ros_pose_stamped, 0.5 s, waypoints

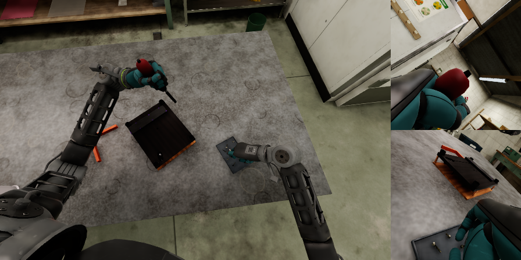R 413 -88 31, -4 6 -100, 1 100 6, 6, tips 18 32 106, 18 62 108, 6 44 74, -10 40 66. L 418 212 371, -52 -83 19, -84 46 -29, 0, tips 35 -61 104, 20 -36 71, 5 -35 70, -9 -31 64. Base. Camera 211 22 738, 33 14 -93, 40 -92 0
right_pose: {position: {x: 0.4126, y: -0.0879, z: 0.0314}, orientation: {x: -0.005, y: -0.999, z: -0.028, w: 0.019}}
right_gripper: {position: 0.0055}
right_thumb: {thumb_x: 0.0176, thumb_y: 0.0322, thumb_z: 0.1064}
right_index: {index_x: 0.0181, index_y: 0.0616, index_z: 0.1079}
right_middle: {middle_x: 0.0064, middle_y: 0.0438, middle_z: 0.0739}
right_ring: {ring_x: -0.0101, ring_y: 0.0400, ring_z: 0.0663}
left_pose: {position: {x: 0.4176, y: 0.2123, z: 0.3714}, orientation: {x: 0.221, y: -0.597, z: 0.470, w: 0.611}}
left_gripper: {position: 0.0000}
left_thumb: {thumb_x: 0.0352, thumb_y: -0.0611, thumb_z: 0.1041}
left_index: {index_x: 0.0196, index_y: -0.0355, index_z: 0.0708}
left_middle: {middle_x: 0.0053, middle_y: -0.0345, middle_z: 0.0702}
left_ring: {ring_x: -0.0090, ring_y: -0.0315, ring_z: 0.0639}
base: {forward: 0.0000, left: 0.0000, turn_left: 0.000}

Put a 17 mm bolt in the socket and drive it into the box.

right_pose: {position: {x: 0.3930, y: -0.0877, z: 0.0049}, orientation: {x: -0.005, y: -0.999, z: -0.028, w: 0.019}}
right_gripper: {position: 0.0061}
right_thumb: {thumb_x: 0.0177, thumb_y: 0.0323, thumb_z: 0.1063}
right_index: {index_x: 0.0180, index_y: 0.0617, index_z: 0.1079}
right_middle: {middle_x: 0.0064, middle_y: 0.0439, middle_z: 0.0740}
right_ring: {ring_x: -0.0100, ring_y: 0.0400, ring_z: 0.0664}
left_pose: {position: {x: 0.4177, y: 0.2123, z: 0.3720}, orientation: {x: 0.222, y: -0.599, z: 0.470, w: 0.610}}
left_thumb: {thumb_x: 0.0347, thumb_y: -0.0638, thumb_z: 0.1027}
left_index: {index_x: 0.0215, index_y: -0.0460, index_z: 0.0563}
left_middle: {middle_x: 0.0054, middle_y: -0.0435, middle_z: 0.0572}
left_ring: {ring_x: -0.0100, ring_y: -0.0421, ring_z: 0.0547}
base: {forward: -0.0001, left: 0.0000, turn_left: 0.000}
